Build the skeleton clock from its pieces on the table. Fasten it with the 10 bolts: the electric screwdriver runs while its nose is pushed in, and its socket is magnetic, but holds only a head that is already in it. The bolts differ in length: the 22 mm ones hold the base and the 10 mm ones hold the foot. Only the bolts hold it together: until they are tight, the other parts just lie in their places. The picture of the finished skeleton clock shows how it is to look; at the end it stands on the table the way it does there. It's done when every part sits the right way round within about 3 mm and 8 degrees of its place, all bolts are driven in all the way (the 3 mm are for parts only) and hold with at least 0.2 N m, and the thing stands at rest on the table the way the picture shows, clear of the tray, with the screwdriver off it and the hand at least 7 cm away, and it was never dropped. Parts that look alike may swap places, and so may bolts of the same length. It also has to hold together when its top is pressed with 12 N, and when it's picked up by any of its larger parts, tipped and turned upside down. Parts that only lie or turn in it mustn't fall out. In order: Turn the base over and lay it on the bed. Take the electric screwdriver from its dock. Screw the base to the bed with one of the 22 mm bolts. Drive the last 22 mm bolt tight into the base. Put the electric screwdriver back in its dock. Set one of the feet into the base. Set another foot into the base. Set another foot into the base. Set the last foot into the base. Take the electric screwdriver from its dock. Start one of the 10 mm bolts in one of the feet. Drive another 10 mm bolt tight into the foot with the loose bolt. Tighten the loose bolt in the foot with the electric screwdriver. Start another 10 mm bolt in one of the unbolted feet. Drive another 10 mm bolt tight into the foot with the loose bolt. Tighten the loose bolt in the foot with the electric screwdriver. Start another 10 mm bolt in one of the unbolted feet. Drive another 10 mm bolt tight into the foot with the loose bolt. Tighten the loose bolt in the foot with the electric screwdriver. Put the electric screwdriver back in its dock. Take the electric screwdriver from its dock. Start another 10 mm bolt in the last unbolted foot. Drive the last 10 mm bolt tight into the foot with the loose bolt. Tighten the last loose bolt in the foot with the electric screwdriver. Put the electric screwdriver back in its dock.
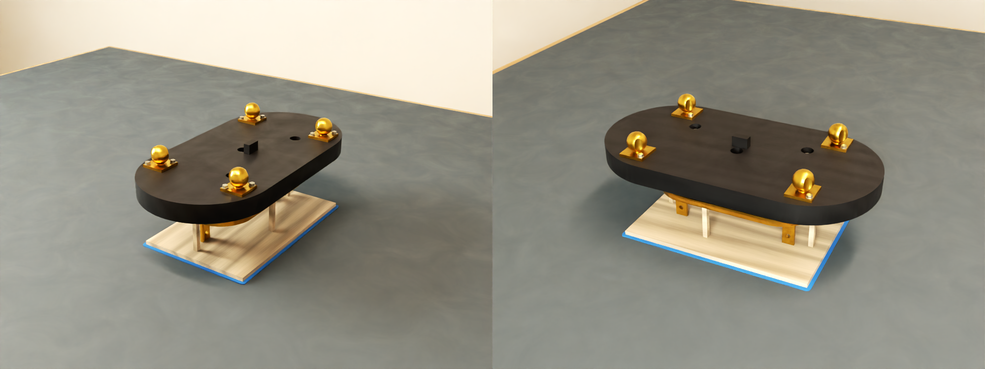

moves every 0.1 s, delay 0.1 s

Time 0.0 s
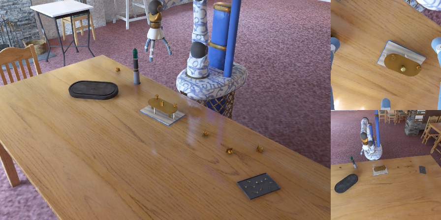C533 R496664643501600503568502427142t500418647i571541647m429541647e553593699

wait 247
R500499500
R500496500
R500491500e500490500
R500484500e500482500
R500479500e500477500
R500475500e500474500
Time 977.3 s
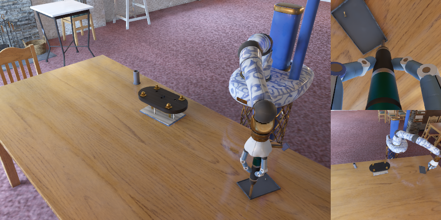C533 R583697448506600499438503422022t500475646i515508646m488506646e589616533

Rt499533480
Rt499533480
Rt499533480i470478473
Rt499533480
Rt499533480
Rt499533480
Rt499533480
Rt499533480
Rt499533480
Rt499533480
Rt499533480
Rt499533480
Rt499533480
Rt499533480
Rt499533480
Rt499533480
Rt499533480
Rt499533480
Rt499533480
Rt498533480
Rt498533480
Rt498533480
Rt498533480
Rt498533480
Rt498533481
Rt498533481
R500498500498500501500t498533481
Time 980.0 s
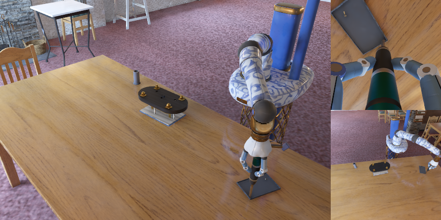C533 R583697448506600499438503422022t500475646i515508646m488506646e589616533

R499495502497501501500t498533480
R498492506494503501500t498533480
R498491511491505500500t498533480
R498493517487507500500t498533480
R498497521483509500500t498533481i470478474
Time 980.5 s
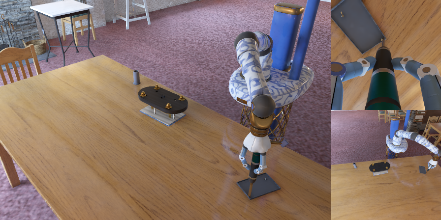C533 R582695451505599490434496425022t500475645i516508646m488506646e584606538

R499501524482510498500t498533481
R499504526482510497500t498533481
R499506526481510497500t498533480
R500509527481510496500t498533481
R502511527483509494500t498533481
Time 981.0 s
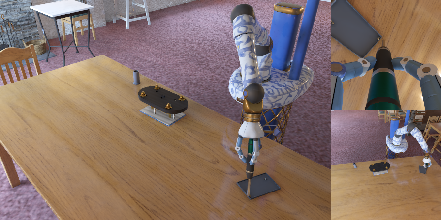C533 R581695463502590456421474444021t500475646i515508646m488506646e583584554

R502511525483508494500t498533480e546492486
R500512523481509495500t498533480
R498513522481509495500t498533480
R498516522481508495500t498533480
R499518522481507494500t498533480
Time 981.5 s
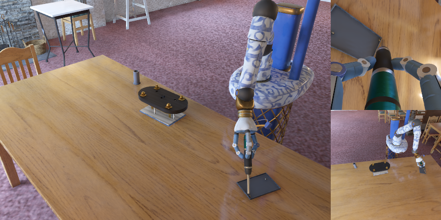C533 R581701478500569428411468469021t500475645i515508646m488506646e601582547

R500520521480506493500t498533480
R501521519480506492500t498533480
R502520515483505493500t498533480
R502518512486503494500t498533480
R502514509490501496500t498533480i471478474
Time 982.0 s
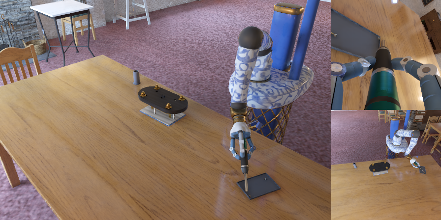C533 R580712489497540408404473491021t500475645i515508646m488506646e588606537

R501509505494501498500t498533480
R501504502t498533480
R500501501499500499500t498533480
Rt498533480
Rt498533480
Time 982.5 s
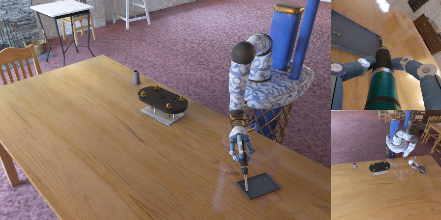C533 R581716492497531405403476495021t500475645i515508646m488506646e582618535

Rt498533480
Rt498533480
Rt498533480
Rt498533480
Rt498533480
Rt498533480
Rt498533480
Rt498533480
Rt498533480
Rt498533480
Rt498533480
Rt498533480
Rt498533480i471478475
Rt498533480
Rt498533480
Rt498533480m530477473
R503500500t498533480
R506501499t498533480
R504503498t498533480
R501505497500499500500t498533480
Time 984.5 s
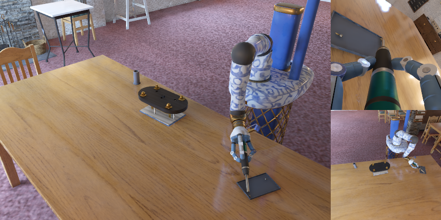C533 R582717492497531405403476495021t500475645i515508646m488506646e583618535

R500505496t498533480
R499503496t498533480
R500501496t498533480e504501498
R500500496t498533480
R501500496500500499500t498533480
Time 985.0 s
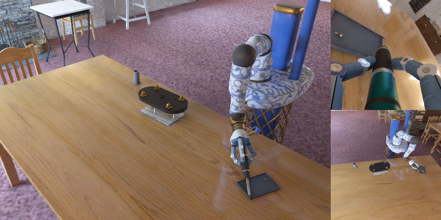C533 R582719489498531405403477494021t500475645i515508646m488506646e584620534

R501499496500501497500t498533480
R501500496500505488500t498533480
R501501497499509478500t498533480
R500501498499512470500t498533480
R500501498499513466500t498533480
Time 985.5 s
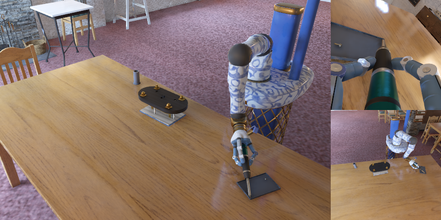C533 R582721489497530405400501504021t500475645i515508646m488506646e580620536

R501501498498513465500t498533480e477505514
R501502498498514465500t498533480m530476473
R502501498499514465500t498533480
R502500498499513465500t498533480
R502500497498514465500t498533480
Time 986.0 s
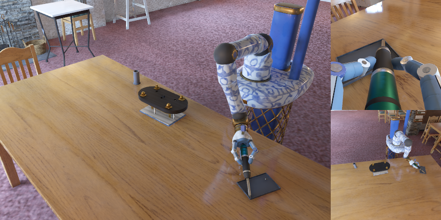C533 R584725491493531405426562526021t500475645i515508646m488507646e567623545

R503500497498514465500t498533480e481510518
R503499497499511470500t498533480
R502499497499509477500t498533480
R501499497499505487500t498533480
R500499497499502495500t498532480
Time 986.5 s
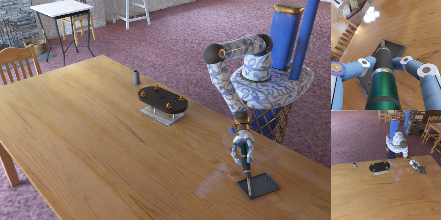C533 R588727491490534406474590535021t500476645i515508646m488507646e557627555

Rt498532481
R500500498t498532481m529476474
Rt498532481
Rt498532481m530476473
Rt498532481
Rt498532481
R500499499t498532481
R500498502t498532481
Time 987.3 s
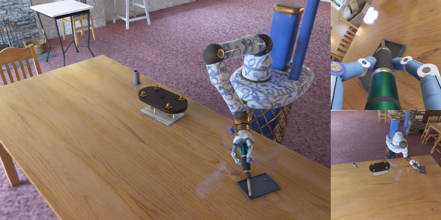C533 R588727491490534406476591535021t500476645i515508646m488507646e556628556

R501497505t498532481
R502496509t498532481
R503495510t498532481
R504496509t498532481
R503498505t498532481
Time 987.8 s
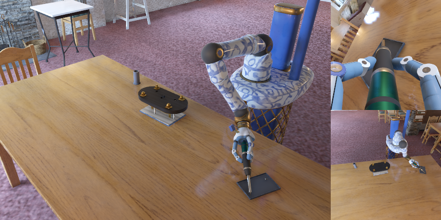C533 R589725495490533406476591535021t500476645i515508646m488507646e555627557

R501499502t498532481
Rt498532481
Rt498532481
Rt498532481
Rt498532481
Rt498532481
Rt498532481
Rt498532481
Rt498532481
Rt498532481
Rt498532481
Rt498532481
Rt498532481
Rt498532481
Rt498532481
Rt498532481
Rt498532481
Rt498532481
Rt498532481
Rt498532481
Rt498532481
Rt498532481
Rt498532481
Rt498532481
Rt498532481
Rt498532481
Rt498532481
Rt498532481
Rt498532481
Rt498532481
R500498500t498532481
R499495499501500500500t498532481
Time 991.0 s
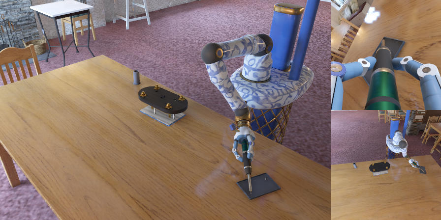C533 R590725496490533406476591535021t500476645i515508646m488507646e555628557

R497490497503500499500t498532481
R494482493506500499500t498532481
R491474487510501499500t498532481e513447503
R489468480515501498500t498532481
R487464475518501497500t498532481
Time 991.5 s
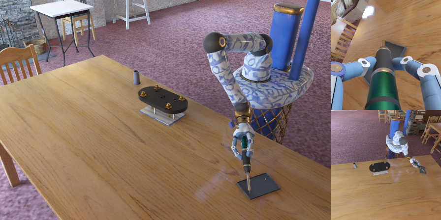C533 R587718493490542410478587544021t500476645i515508646m488507646e558613558

R486464474518502497500t498532481i472478475
R486465475519502498500t498532481
R485467477519502498500t498532481
R483468481519502498500t498532481
R481469487519502498500t498532481
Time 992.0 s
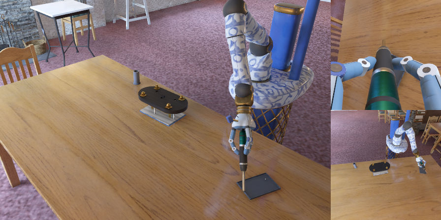C533 R579700481491571431484568572021t500476645i515508646m488507646e578581563

R479471493518502498500t498532481
R477474500516502498500t498532481e528492493
R474478505515502499500t498532481
R473482511516502500500t498532481
R475484513515502500500t498532481
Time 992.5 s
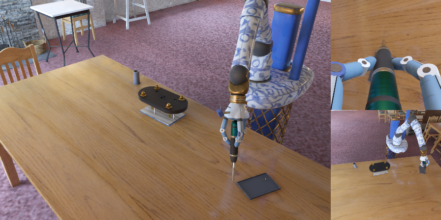C533 R568684480493590458489542590021t500476645i515508646m488507646e595572560

R476485514515502500500t498532481
R477488515515502500500t498532481
R478490516514502500500t498532481
R478490519512502500500t498532481
R477492524510502500500t498532481
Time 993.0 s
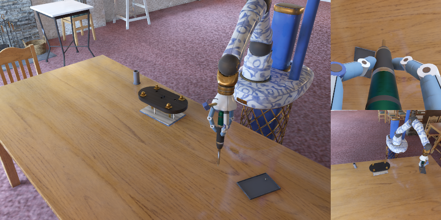C533 R556674489494598484493516598021t500475645i515508646m488507646e596575556

R477494530508501500500t498532481
R477495535506500500500t498532481
R478495538504500501500t498532481
R479496540t498532481e493489519
R480495541502500500500t498532481
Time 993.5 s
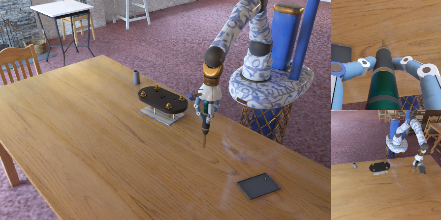C533 R544670506494600497494503600021t500475645i515508646m488507646e593573560

R479493542t498532481
R479492544t498532481
R479492546t498532481
R480494546t498532481
R480495545t498532481
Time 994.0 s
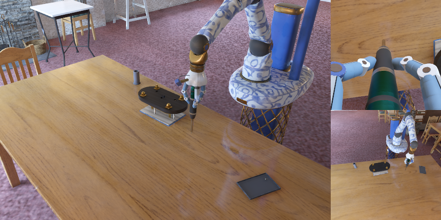C533 R533667531494600498494502600021t500475645i515508646m488507646e591566573

R479495544t498532481m530475472
R480495544t498532481
R481494545t498532481
R481493545t498532481
R480492545t498532481
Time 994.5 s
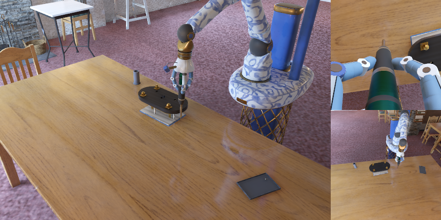C533 R522665556494600498494502600021t500475645i515508646m488506646e589563583

R480493546t498532481
R481495547t498532482
R481496546t498532482
R480496544t498532481
R482498544t498532481
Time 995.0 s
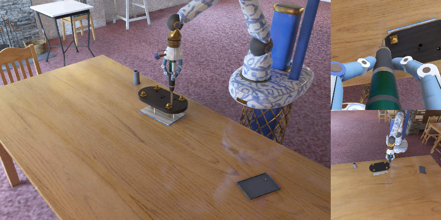C533 R511662582494600498494502600021t500475645i515508646m488506646e586562591

R483500545t498532481e488503515
R483502545t498532482
R483503546t498532482
R483503545t498532481
R483502545t498532481
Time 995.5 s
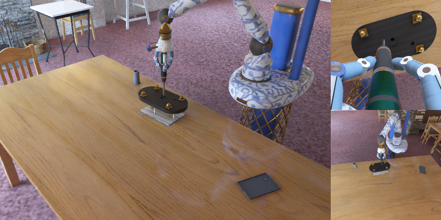C533 R502663607494600498494502600021t500475645i515508646m488506646e578565599

R482502544t498532481
R483503540t498532482
R486505532t498532481
R490505524t498532481
R494504514t498532481
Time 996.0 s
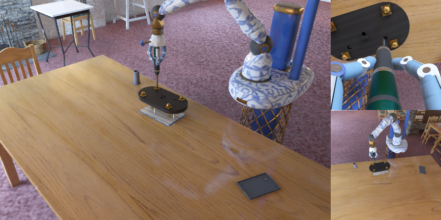C533 R493665629495600498494502600021t500475645i515508646m488506646e569571607

R497502506t498532481
Rt498532482
R500499500t498532482
Rt498532481
Rt498532481
Rt498532481
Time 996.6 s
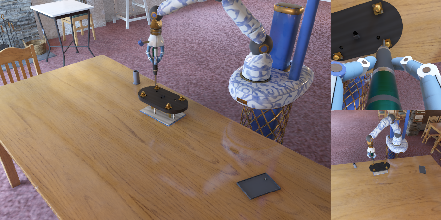C533 R491667634494600498494501600021t500475645i515508646m488506646e567573609

Rt498532482
Rt498532482
Rt498532481
Rt498532481
Rt498532481
Rt498532482
Rt498532482
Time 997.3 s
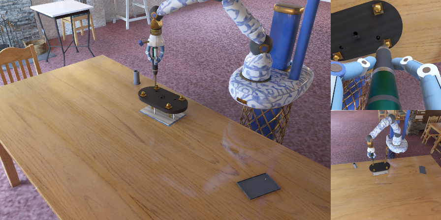C533 R491667633494600498494501600021t500475645i515508646m488506646e567573608

Rt498532481
Rt498532481
Rt498532481
Rt498532482
Rt498532482
Rt498532482
Rt498532481i472477475
Rt498532481
Rt498532481
Rt498532481
